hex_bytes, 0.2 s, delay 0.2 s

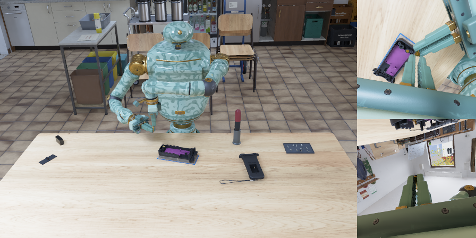R -180 930 1575, 77 9 -63, 63 0 78, 5. L -166 887 1569, 0 100 0, -11 0 99, 7. Base. Camera 1078, -2 48 87, 100 4 0

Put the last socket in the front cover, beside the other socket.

800800800800800800FF27FF80682C800800800EC7800800800
